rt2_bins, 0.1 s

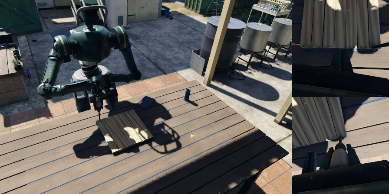R 369 -117 138, 1 0 -100, -7 -100 0, 34. L 351 0 85, 53 -1 -85, -23 -96 -14, 6. Base. Camera 1442 -494 1104, -64 46 -61, 54 84 6

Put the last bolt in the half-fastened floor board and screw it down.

0 128 128 128 128 128 128 199 124 123 127 122 129 136 255 128 128 128
